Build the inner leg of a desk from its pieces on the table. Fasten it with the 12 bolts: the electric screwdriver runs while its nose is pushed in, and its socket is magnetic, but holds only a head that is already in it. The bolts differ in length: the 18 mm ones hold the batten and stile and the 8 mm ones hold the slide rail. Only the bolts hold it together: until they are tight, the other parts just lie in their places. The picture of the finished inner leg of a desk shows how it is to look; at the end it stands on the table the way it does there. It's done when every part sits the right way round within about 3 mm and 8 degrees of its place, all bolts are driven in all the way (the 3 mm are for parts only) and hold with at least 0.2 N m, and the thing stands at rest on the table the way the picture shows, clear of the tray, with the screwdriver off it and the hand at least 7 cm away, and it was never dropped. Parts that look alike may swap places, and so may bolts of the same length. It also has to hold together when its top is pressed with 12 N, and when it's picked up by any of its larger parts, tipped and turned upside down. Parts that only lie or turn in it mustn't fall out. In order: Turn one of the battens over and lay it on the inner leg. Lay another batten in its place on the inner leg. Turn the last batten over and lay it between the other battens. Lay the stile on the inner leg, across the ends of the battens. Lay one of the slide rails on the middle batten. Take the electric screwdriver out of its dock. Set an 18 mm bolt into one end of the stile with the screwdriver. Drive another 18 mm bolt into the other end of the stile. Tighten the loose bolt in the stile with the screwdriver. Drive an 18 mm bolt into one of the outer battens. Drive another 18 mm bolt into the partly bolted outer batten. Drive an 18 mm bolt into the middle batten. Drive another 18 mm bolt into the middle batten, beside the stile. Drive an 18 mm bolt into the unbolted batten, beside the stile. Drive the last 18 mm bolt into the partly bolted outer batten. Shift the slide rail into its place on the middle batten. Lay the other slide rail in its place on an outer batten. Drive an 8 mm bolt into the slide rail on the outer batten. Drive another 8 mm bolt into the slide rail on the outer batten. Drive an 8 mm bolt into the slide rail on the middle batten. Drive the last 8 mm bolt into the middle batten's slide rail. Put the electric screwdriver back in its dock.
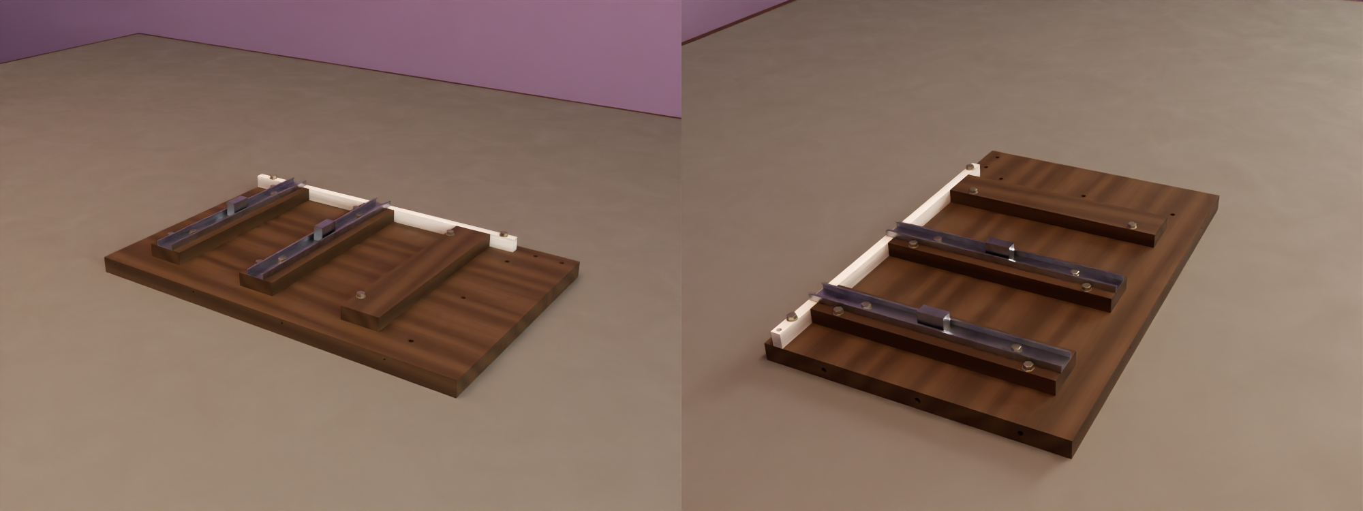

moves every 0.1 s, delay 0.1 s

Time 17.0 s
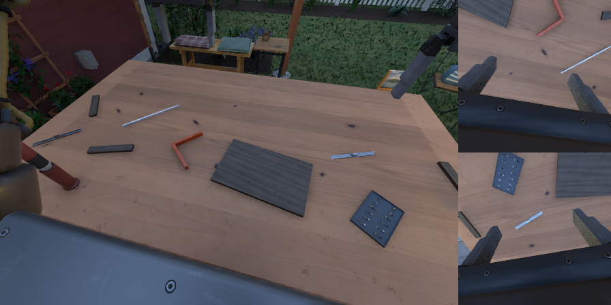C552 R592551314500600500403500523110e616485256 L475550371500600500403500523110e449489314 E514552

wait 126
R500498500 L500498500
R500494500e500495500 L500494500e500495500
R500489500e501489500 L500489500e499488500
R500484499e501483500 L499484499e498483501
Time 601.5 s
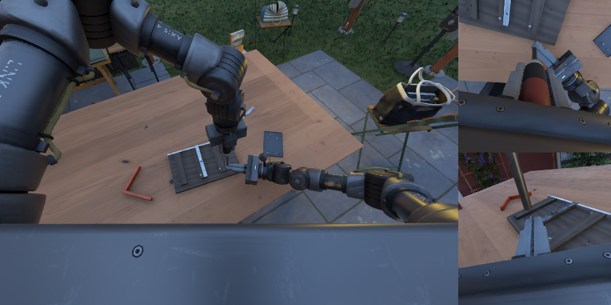C560 R498668323402509516516500599002e609621284 L499633323500600501594500535032e448530325 E500560

hold
hold
hold
hold
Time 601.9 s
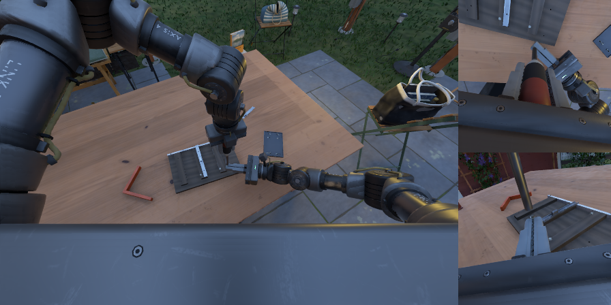C560 R498668323402509516516500599002e609621284 L499633323500600501594499535032e447530325 E500560

hold
hold
hold
hold
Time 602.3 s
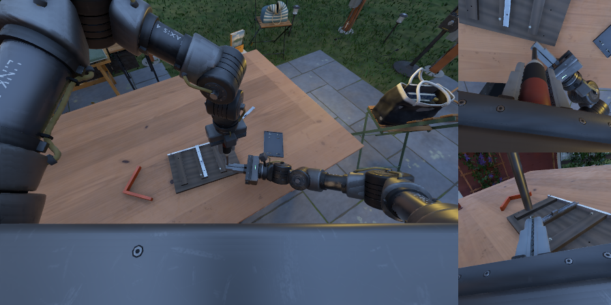C560 R498668323402509516516500599002e610620284 L499633323500600501594499535032e447530325 E500560

hold
hold
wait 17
L499502500
L499506501
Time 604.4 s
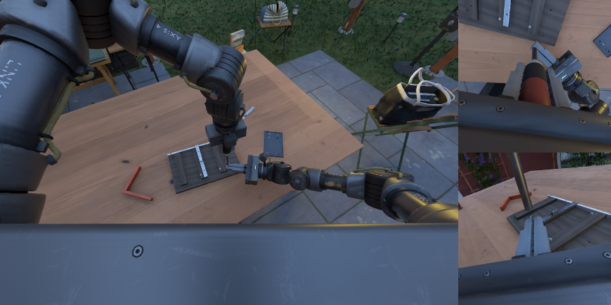C560 R498668323402509516516500599002e610621284 L499633323500600501594499535032e447530325 E500560

L499507501
L499506501
R500499500 L499505500
L500505499
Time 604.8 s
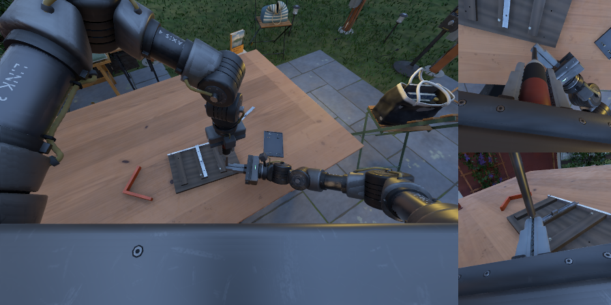C560 R498668323402509516516500599002e610621284 L499636324500600501594499535032e447533326 E500560

L500506499
L500506499
L499505499
hold
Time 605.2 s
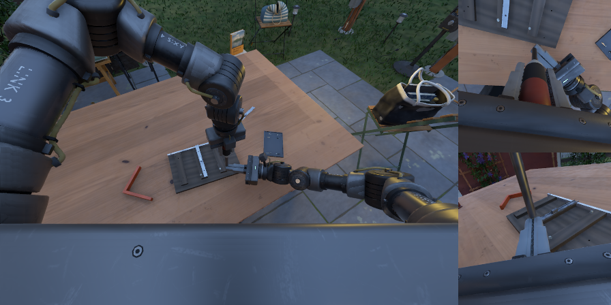C560 R498669323402510516516500599002e610620284 L499638324500600501594499535032e448534326 E500560

L499503500
hold
hold
hold
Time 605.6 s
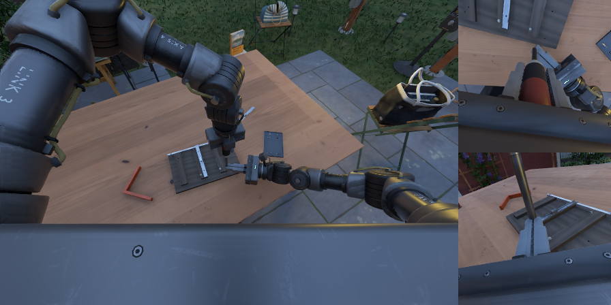C560 R498668323402510516517500599002e610620284 L498638324500600501594500535032e448534326 E500560

L500499499
L500496498
hold
hold
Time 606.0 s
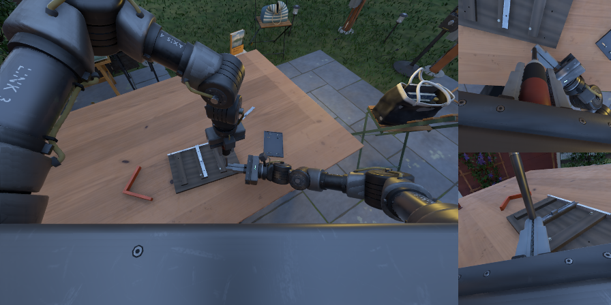C560 R498668323402509516516500599002e610620284 L498637324500600501594500535032e447534326 E500560

L501500499499500500500
hold
hold
hold
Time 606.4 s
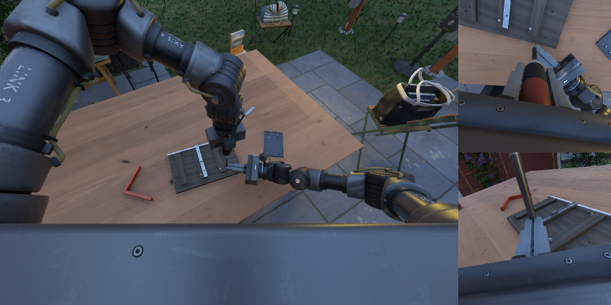C560 R498668323402509516516500599002e610620284 L499637323500600501594500535032e448534326 E500560

hold
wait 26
R499500500500500500514
R499500500500500500511
R500500500
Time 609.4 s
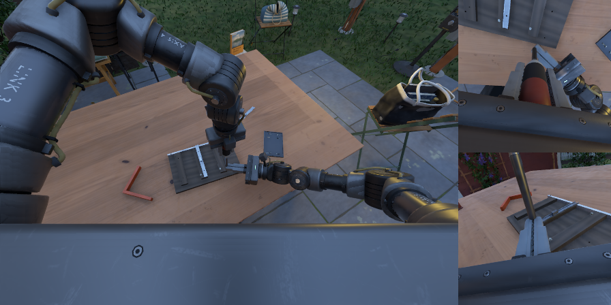C560 R498668323402509516516500599004e610620284 L499637323500600501594500535032e448534326 E500560

hold
R501500499
R504500498
R509499498 L500498500
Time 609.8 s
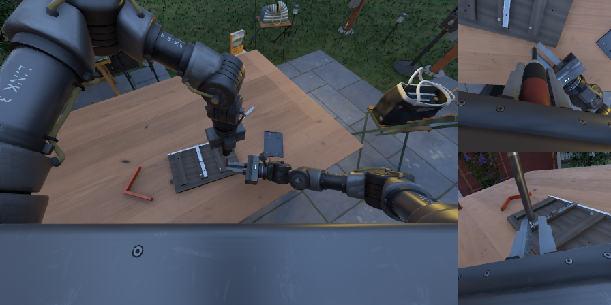C560 R498668323402509516516500599013e610620284 L499637323500600501594500535032e448534326 E500560

R514498497 L500497500
R514498497 L500497500
R511499498
R509500500500500499500 L498499501
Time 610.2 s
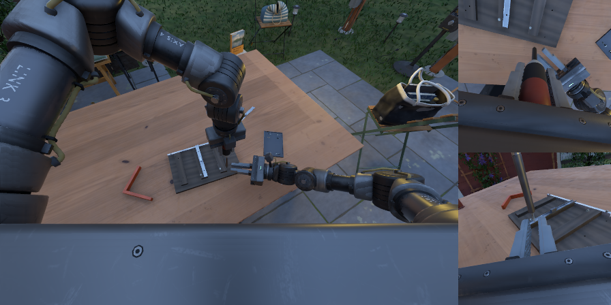C560 R504667322402509516516500599013e613619283 L499637323500600501594500535032e447533326 E500560

R510502504500500494500 L493500504
R515504509499500487500 L486501509
R524506515498499480500 L477502516
R533509520498499473500 L469504522e473499501
